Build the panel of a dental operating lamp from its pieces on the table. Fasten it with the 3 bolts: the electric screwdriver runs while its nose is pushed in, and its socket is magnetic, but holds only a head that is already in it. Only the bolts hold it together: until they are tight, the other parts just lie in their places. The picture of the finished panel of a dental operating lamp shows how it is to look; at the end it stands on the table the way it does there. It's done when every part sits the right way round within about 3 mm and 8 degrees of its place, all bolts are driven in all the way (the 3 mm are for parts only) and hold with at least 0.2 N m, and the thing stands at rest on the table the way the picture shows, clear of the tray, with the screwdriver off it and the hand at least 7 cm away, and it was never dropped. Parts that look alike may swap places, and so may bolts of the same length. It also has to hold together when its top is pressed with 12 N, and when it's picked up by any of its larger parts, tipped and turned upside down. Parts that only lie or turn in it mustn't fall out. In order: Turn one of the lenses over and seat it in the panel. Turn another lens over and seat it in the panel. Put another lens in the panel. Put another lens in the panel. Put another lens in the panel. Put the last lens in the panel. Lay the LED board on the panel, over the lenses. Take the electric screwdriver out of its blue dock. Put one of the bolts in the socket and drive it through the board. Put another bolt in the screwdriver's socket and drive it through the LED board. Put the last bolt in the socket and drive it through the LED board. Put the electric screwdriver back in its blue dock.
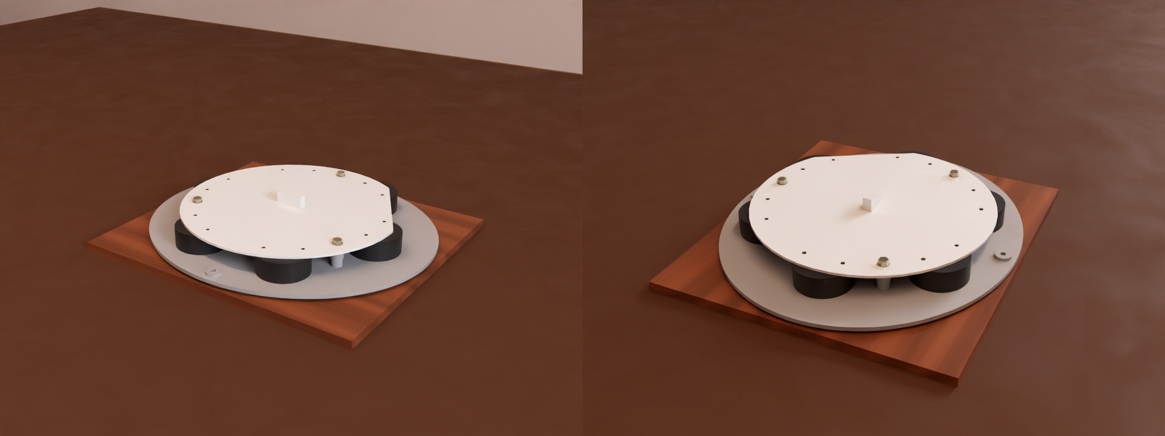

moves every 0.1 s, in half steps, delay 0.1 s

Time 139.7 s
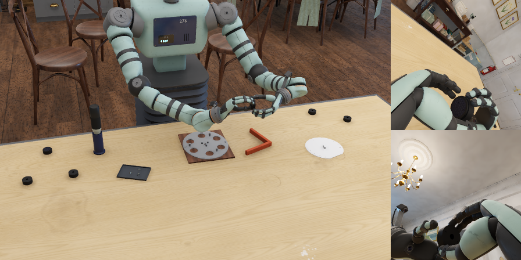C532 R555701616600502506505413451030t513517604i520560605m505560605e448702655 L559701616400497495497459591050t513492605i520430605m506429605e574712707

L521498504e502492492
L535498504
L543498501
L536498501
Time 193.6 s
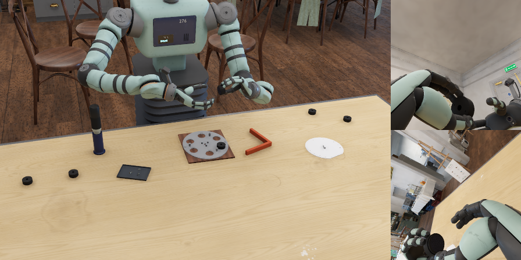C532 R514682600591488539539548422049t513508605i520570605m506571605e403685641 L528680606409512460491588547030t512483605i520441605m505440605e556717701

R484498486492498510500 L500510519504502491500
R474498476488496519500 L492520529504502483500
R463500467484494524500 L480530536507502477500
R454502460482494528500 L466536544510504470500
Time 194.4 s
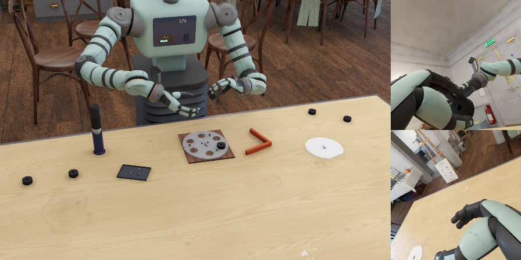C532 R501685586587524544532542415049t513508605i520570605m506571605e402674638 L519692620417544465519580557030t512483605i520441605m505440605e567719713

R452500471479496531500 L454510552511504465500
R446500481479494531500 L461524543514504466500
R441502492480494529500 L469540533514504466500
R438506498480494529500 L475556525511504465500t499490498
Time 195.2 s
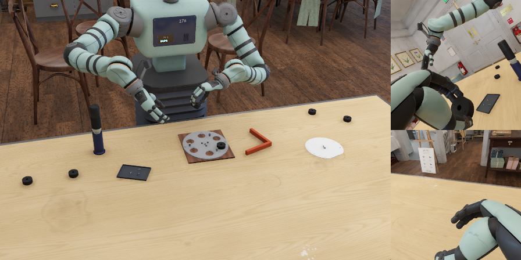C532 R475689577560572535523526406049t513508605i520570605m506571605e393662639 L505712635451585481556547568030t511482605i520441605m505439605e577714715

R445504522481492530500 L484572517511504465500e485502483
R450506533481492530500 L483574518513504464500
R456504543481494530500 L481572519512504467500
R459504549481494530500 L482570516511502468500
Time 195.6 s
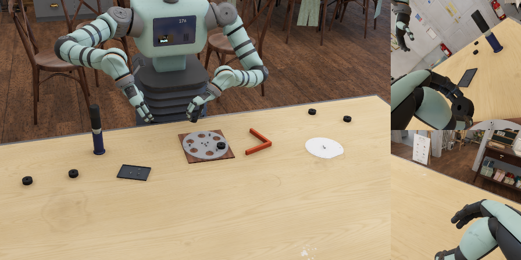C532 R462691581540588525523517404049t513508605i520570605m506571605e384657643 L502730639475596491568524569030t512482604i520441605m505440605e574714712

R462504552481494530500 L487568513510502470500
R463506554481492530500 L490562511508502479500
R463506551483492529500 L494552509505502485500
R464504548484494527500 L495542508
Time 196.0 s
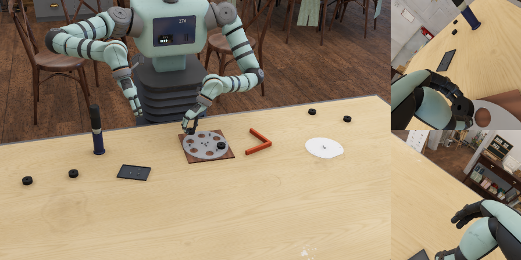C532 R452693591518598511525506403049t513508605i520570605m506571605e375652649 L500746642496600499572504569030t512482604i520441605m505439605e569716709

R470504539488496522500 L500530504
R483502529493498516500 L502518503
R492500517496498509500 L501508502
L500502500
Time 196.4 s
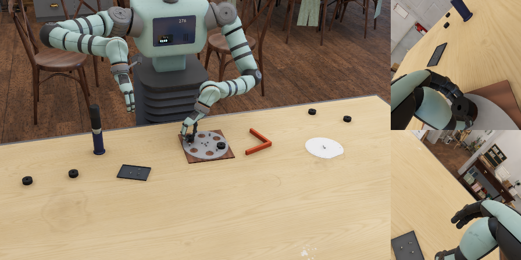C532 R444694600501600501527500404049t513508605i520570605m506571605e370649654 L499754642499600500573501569030t512482604i520441605m505439605e567717710

hold
hold
R502496503
hold
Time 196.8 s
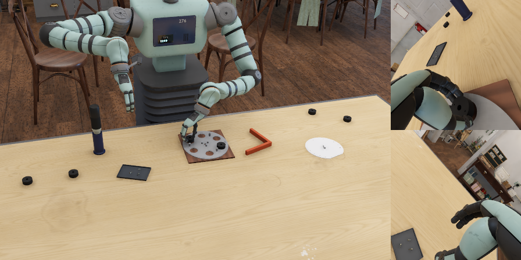C532 R444695600500600501528500404049t513508605i520570605m506571605e370649654 L499754642499600500573501569030t512482604i520441605m505439605e567717710

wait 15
Lt501490499
hold
hold
hold
hold
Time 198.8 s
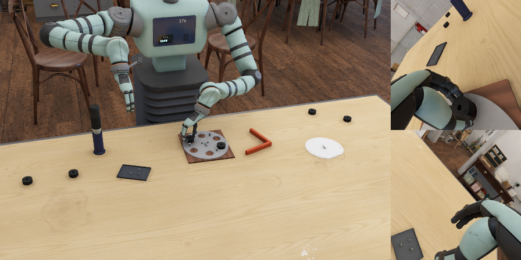C532 R444695600500600501528501404049t513508605i520570605m506571605e370649654 L499754642499600500573501569030t512482605i520441605m505439605e567717710

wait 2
L501500502499498498500
L501504502t501490498
L502504503499498498500
L502504503
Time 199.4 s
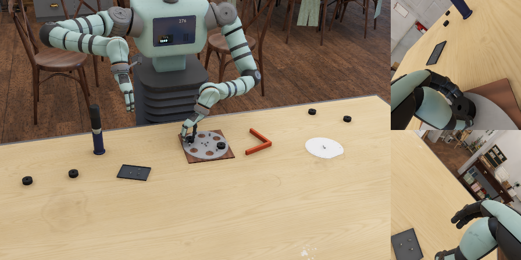C532 R444695600500600501528501404049t513508605i520570605m506571605e370649654 L499755642500600499572500569030t512482605i520441605m505439605e567718710

L501502502
L501502502
Li499503500
Lt500490498
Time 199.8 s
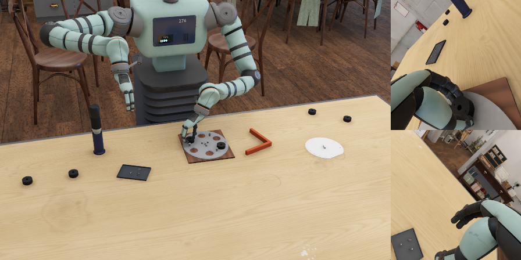C532 R444695600500600501528500404049t513508605i520570605m506571605e370649654 L499756642500600499572500570030t513483605i520441605m505440605e566718711

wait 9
Lt499490498
hold
hold
Lm500505499
hold
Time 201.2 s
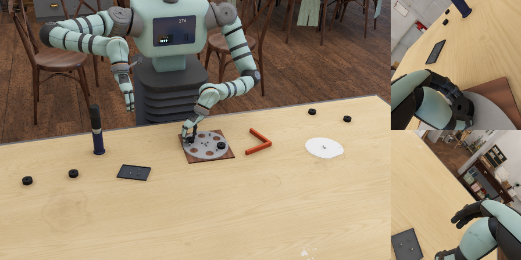C532 R444695600500600501528501404049t513508605i520570605m506571605e370649654 L499756642501600499572500570030t512482605i520441605m505440605e566718711

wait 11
L500498500500502500500
hold
L501496502500504500500t499490498
hold
hold
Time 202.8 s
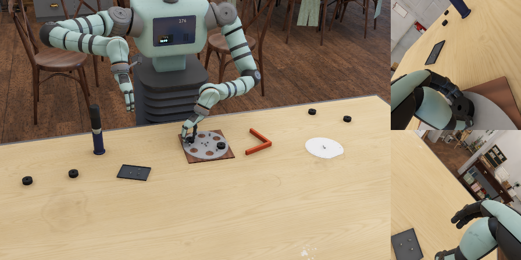C532 R444695600500600501528501404049t513508605i520570605m506571605e370649654 L499756642501600499573500568030t512483605i519441605m505440605e567718710

L499498503
hold
hold
hold
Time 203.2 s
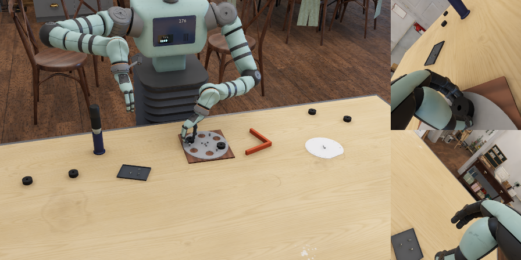C532 R444695600500600501528501404049t513508605i520570605m506571605e370649654 L499756642501600499573500568030t512483605i519441605m505440605e567718710

hold
hold
hold
hold
Lt500490498
hold
hold
hold
hold
hold
hold
hold
hold
Lt501490498
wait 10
Lt500493499i500502500m500504499
Lt500498500i500501500m500501500
Lt500501500i500499500m500499500
Lt500501500i500498500m500498500
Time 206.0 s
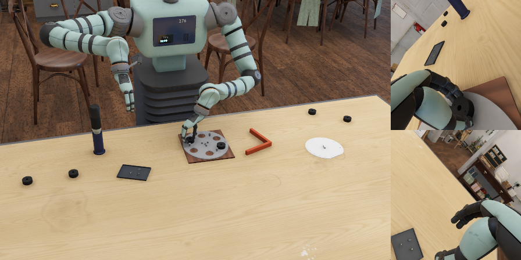C532 R444695600500600501528501404049t513508605i520570605m506571605e370649654 L499756642501600499573500568032t512484605i520440606m505439606e567718710

Lt500502500i500498500m500498500
L501498502t500502500i500497500m500497500
Lt500506500i500493500m500494500
Li500493500m500494500
Lt501504500
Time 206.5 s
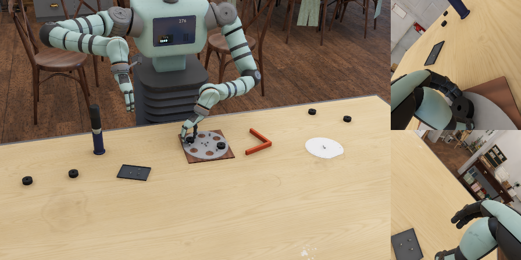C532 R444695600500600501528501404049t513508605i520570605m506571605e370649654 L499756642501600499573500568041t512488605i520435606m505434606e567718710

hold
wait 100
R501498502
R497502495500498500500 L501488502e496502500
R491508485500494500500 L501478502
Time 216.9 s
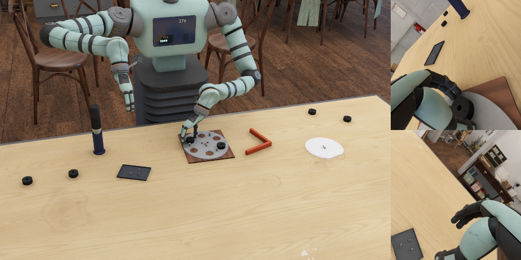C532 R444695599500600501528501404049t513508605i520570605m506571605e370650654 L499755642501600499573500568046t513490605i520432606m505431606e566718710

R484516467498488501500 L503468501
R478526450498484501500 L507458500
R474536436500478500500 L525454499500496500500
R470540429500476500500 L545454496500492500500
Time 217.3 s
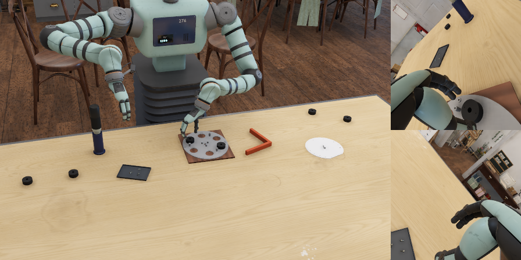C532 R440700590500600501538501407050t513508605i520570605m506571605e370652654 L501749642501600499573500568046t513490605i520432606m505431606e568717709

R468542433497476499500 L564462493500490500500
R464546442497476499500 L579468491500488500500
R457548456498476501500 L586470491500488500500
R449552468498476501500 L588470490500486500500
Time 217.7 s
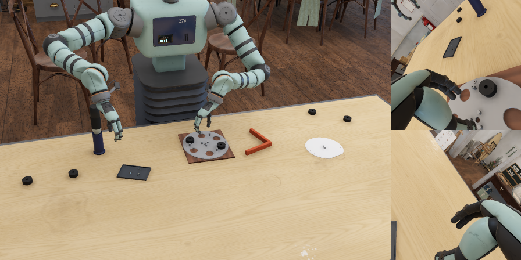C532 R433711576500600501555501416050t513508605i520570605m506571605e372660652 L516741640501600499567500574046t513490605i520432606m505431606e577712711

R442558479497476499500 L588472490500486500500e541476521
R436562488497476499500 L588472490500486500500
R436562495500476500500 L588470490500486500500
R437558501500476500500 L588470490500486500500
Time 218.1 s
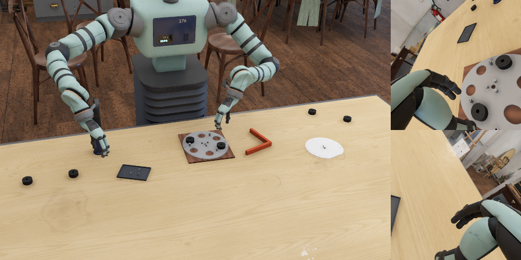C532 R419725571500600501569501428050t513508605i520570605m506571605e373668653 L535735637500600499559501581046t513490605i520432606m505431606e587706716

R439554516498474501500 L588470490500486500500
R442548531498474501500 L586468491500486500500
R440544544498476501500 L586468494500488500500e524476516
R439542550498476501500 L586470494500488500500
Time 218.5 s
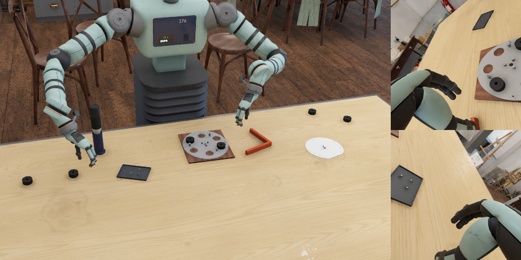C532 R406737575501600501582500443050t513508605i520570605m506571605e372676656 L555728635500600499550501587046t513490605i520432606m505431606e595698720

R442536547500478500500 L579472491500486500500
R448530541501480502500 L567476491500488500500
R462522530501484502500 L551482495499492498500
R478512521500490500500 L534488498499494498500
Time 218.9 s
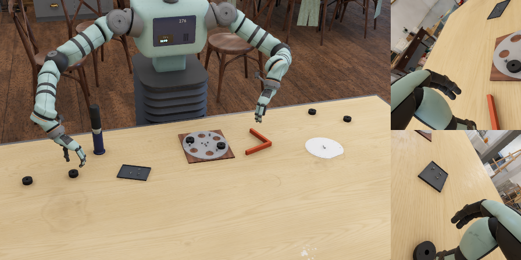C532 R394746584500600500590500457050t513508605i520570605m506571605e368680662 L571723633500600499542501591046t513490605i520432606m505431606e599693723

R488504512 L517494501
hold
hold
hold
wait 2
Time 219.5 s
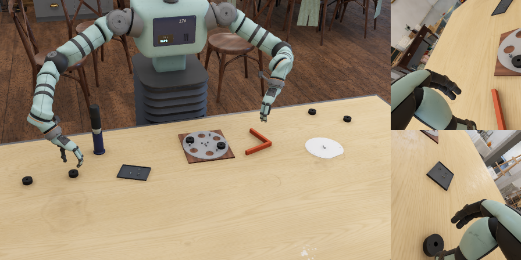C532 R391747586500600500591500460050t513508605i520570605m506571605e367681663 L574722633500600499540501592046t513490605i520432606m505431606e600692724

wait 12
R499502503
R499510503
R499520503501500502500e513508490
R499530503
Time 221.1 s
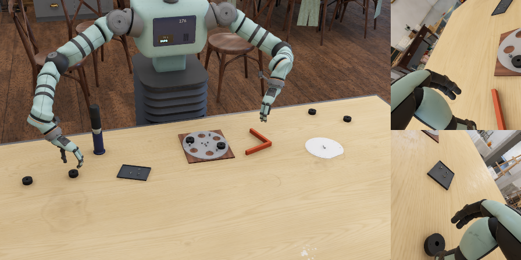C532 R391748586500600500591500460050t513508605i520570605m506571605e368682663 L574722633500600499540501592046t513490605i520432606m505431606e600692724

R501532502500500500500
R501530502
R502522503
R501514502
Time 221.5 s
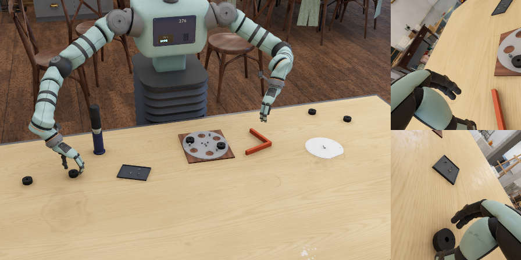C532 R391757586500600501592500460050t513508605i520570605m506571605e372687661 L574722633500600499540501592046t513490605i520432606m505431606e600692724

R499506503 L502496503
hold
hold
Rt500502500i500499500m500499500
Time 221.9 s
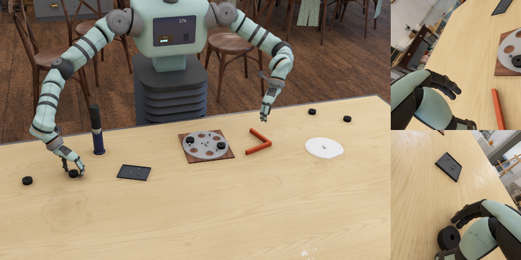C532 R391758586500600501591500460050t513508605i520570605m506571605e372687661 L574722633500600499540501592046t513490605i520432606m505431606e601692724

Rt500508500i500493500m500494500
Rt500513500i500488500m500488500
Rt500512500i500488500m500488500
Rt500511500i500488500m500488500
Rt500500499i500498500m500499499
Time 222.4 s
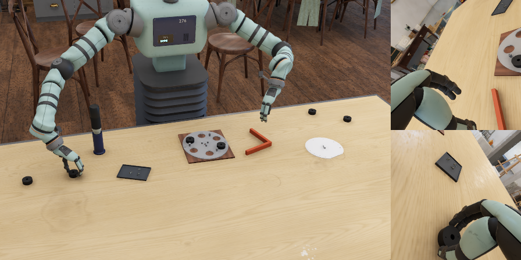C532 R391758586500600501591501460031t513517605i520561605m506562606e372687661 L574722633500600499540501592046t513490605i520432606m505431606e601692724

Rt500505498i499500499m499499498
Rt501510498i499500499m499498498
Rt501510498
Ri500497499m500495499
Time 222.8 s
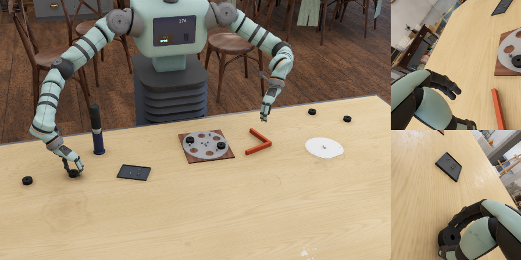C532 R391758586500600501591501460031t513518604i520560605m505562605e372687661 L574722633500600499540501592046t513490605i520432606m505431606e601692724

Rt500507499i500496500
hold
hold
hold
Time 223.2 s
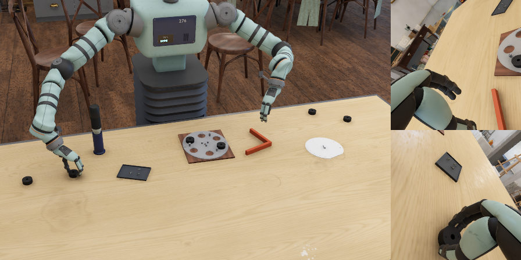C532 R391758586500600501591501460030t513518604i520560605m505562605e372687661 L574722633500600499540501592046t513490605i520432606m505431606e601692724

Ri499497499
hold
hold
Rt500508498m500496499
hold
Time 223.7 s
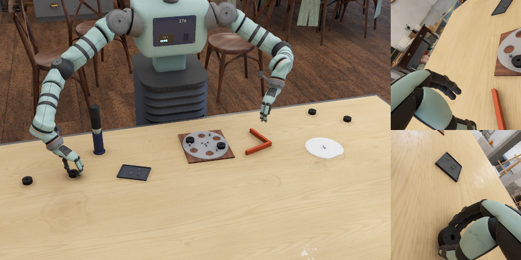C532 R391758586500600501591501460030t513518605i520560605m505561605e372687661 L574722633500600499540501592046t513490605i520432606m505431606e601692724

hold
hold
Rt500508499
hold
hold
